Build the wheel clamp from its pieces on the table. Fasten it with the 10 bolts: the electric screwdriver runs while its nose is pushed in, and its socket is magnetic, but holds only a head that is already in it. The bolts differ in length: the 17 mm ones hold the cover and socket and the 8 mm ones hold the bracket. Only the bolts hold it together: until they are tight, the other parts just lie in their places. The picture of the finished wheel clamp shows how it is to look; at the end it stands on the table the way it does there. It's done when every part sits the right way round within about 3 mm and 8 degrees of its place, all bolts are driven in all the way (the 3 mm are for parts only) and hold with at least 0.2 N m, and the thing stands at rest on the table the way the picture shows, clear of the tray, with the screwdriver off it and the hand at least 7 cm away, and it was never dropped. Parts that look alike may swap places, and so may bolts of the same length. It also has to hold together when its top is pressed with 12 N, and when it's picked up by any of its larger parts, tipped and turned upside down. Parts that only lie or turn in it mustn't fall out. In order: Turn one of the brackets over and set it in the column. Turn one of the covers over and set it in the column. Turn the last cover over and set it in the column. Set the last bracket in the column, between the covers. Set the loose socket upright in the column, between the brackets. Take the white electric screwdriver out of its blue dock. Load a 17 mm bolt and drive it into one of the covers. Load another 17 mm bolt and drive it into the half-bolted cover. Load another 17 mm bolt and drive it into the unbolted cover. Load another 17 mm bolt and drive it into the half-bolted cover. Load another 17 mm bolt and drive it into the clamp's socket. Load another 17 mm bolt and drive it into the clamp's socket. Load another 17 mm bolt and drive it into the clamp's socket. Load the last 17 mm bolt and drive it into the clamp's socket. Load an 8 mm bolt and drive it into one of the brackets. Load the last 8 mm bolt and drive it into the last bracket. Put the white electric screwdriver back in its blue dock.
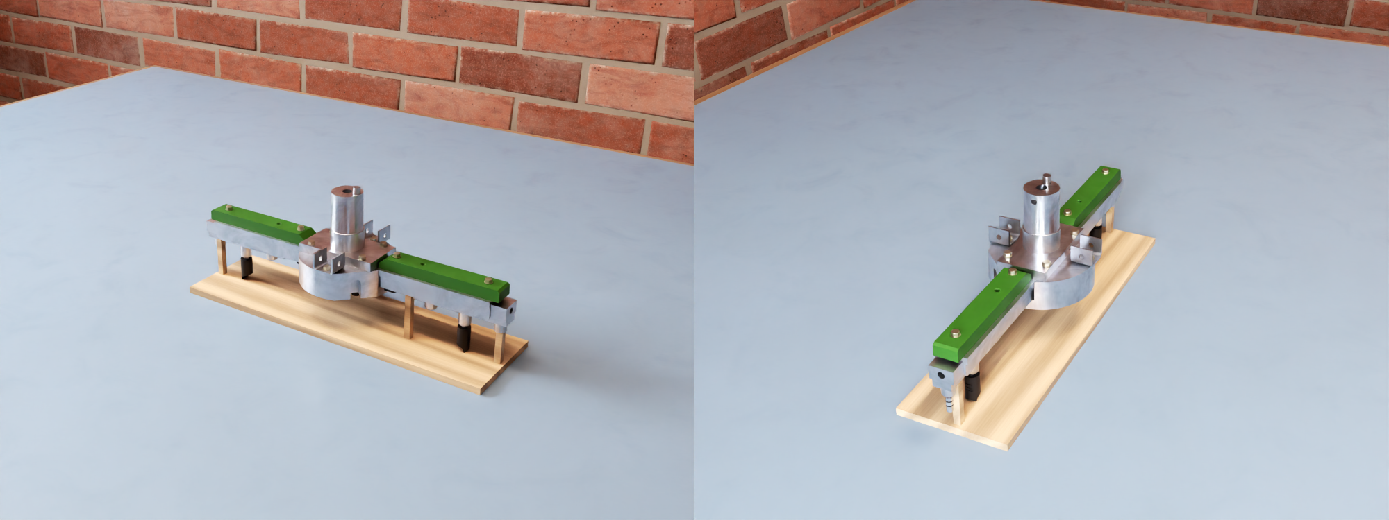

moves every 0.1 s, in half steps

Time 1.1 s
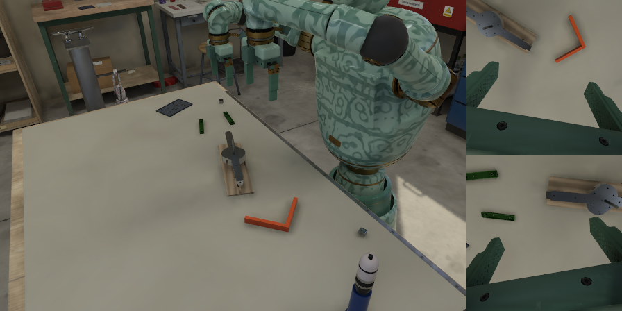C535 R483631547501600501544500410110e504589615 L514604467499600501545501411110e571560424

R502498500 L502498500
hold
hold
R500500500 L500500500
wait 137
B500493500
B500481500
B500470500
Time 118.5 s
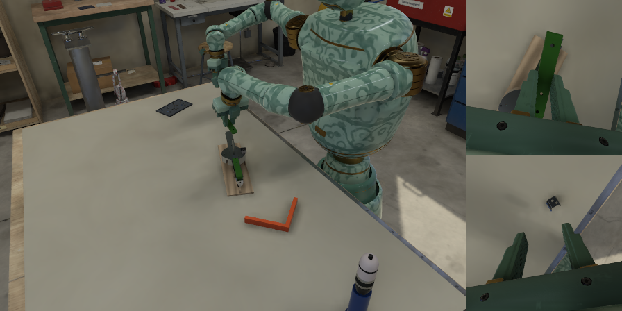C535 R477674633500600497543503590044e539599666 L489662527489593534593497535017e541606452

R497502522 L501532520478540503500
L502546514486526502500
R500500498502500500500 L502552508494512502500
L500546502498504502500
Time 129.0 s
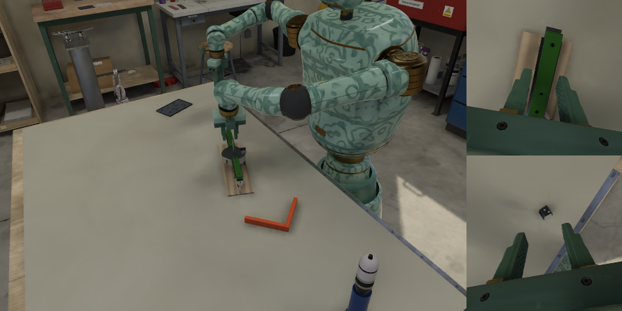C535 R477674636498600501543500590044e540599666 L489680531497597525599500514026e538612464

hold
R502500500500500498500 L500496498
R500510500498490492500 L502478498
R496522500494478484492 L502458496
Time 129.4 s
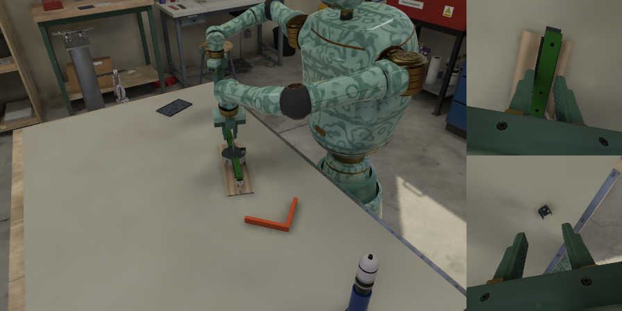C535 R477675636501600500540499592044e538599666 L489678530497597525599500514025e538611463

R494538502493466476500 L502442494500498500500
R496548502491460470500 L506436488
R498552502493466474500 L521446467500490498500
R502552502496478484500 L540464441498482494500
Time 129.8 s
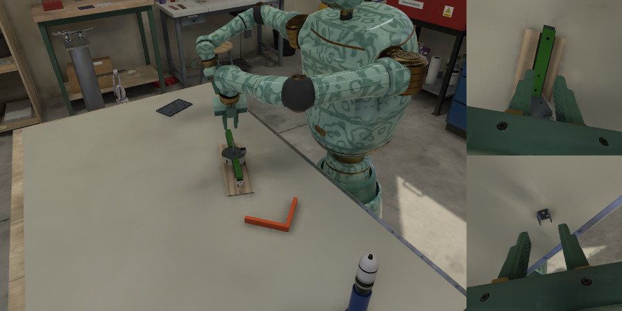C535 R476685636521598497515500599036e526603661 L491666527496597524598499518025e539603458

R506546500 L552480423498476492500
R506536500500498500500 L560494418498474492500e542498413
R504520500 L562500416498472492500
L562502416496472492500
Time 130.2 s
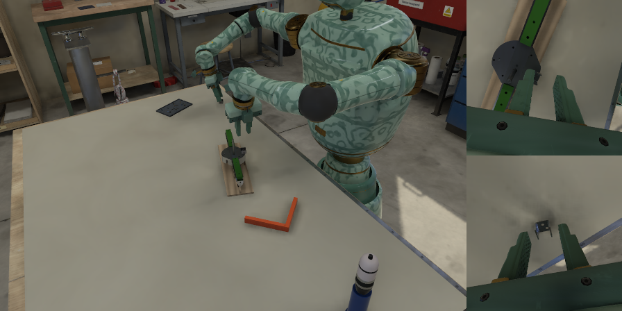C535 R477693636524597497511500599036e523605659 L503663509496597522593495537025e548601439

R502498500500500500500 L563502412496472492500
L563502412496472492521
L563502412496472492500
L563502412496472492500
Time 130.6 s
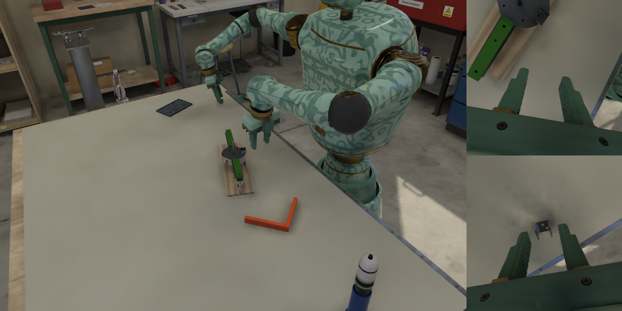C535 R477693636524597497511500599036e523605659 L516664490496598519583492556046e562600423

L563504412496470492500
L563504412496470492500
L563502412496472492500
L562502414496472492500
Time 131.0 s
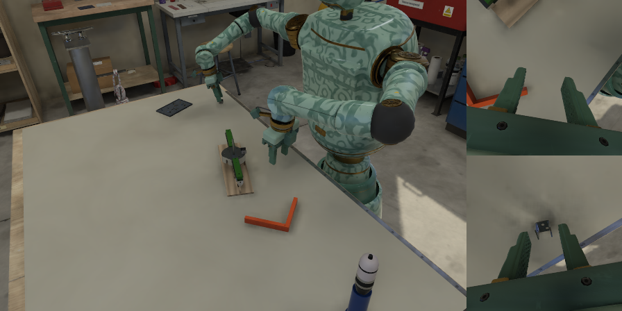C535 R477693636524597497511500599036e523605659 L529664471497599516568490572046e581599411

L562504414496470492500
L561504412496470494500
L561502412496472494500
L563502412496472494500
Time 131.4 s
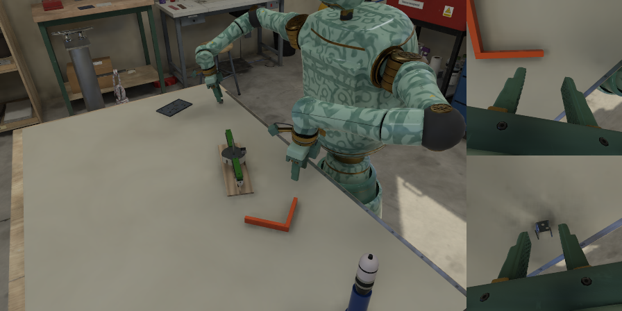C535 R477693636524597497511500599036e523605659 L542664453498599514550489586046e603600405

L563502412496470494500
L563502412496472494500
L562502414496472494500
L562502414496470494500
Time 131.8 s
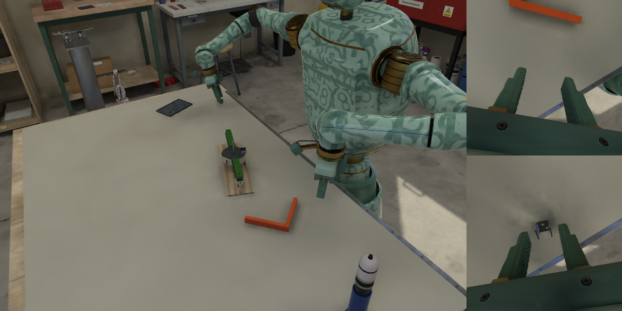C535 R477693636524597497511500599036e523605659 L555665434499599512531489595046e625601405

L562502414496470496500
L561500412496470496500
L561500412496470494500
L562502414496472494500
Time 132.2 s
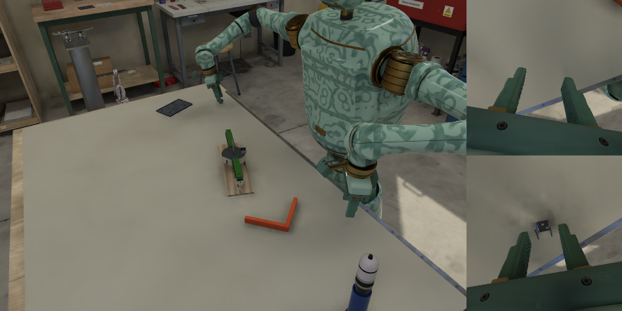C535 R477693636524597497511500599036e523605659 L568665415499600510508491599046e641604409

L565504412494472496500e553516524
L565502412494470496500
L563500412496470496500
L561500412496472496500
